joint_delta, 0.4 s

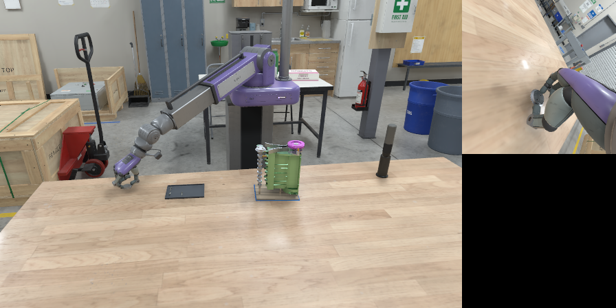R joints 50 72 207 -13 -33 7, 538 -604 11, -7 -13 -99, 63 -77 5, 11, tips 18 25 104, 17 70 105, 7 33 76, -8 30 69, -17 30 61. Torso joints 679. Base. Camera 1687 -308 659, -90 10 -42, 11 99 -1

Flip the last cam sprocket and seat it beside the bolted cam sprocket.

R500500500500500500489t500506498i501493498m500500496r500500496l501500498
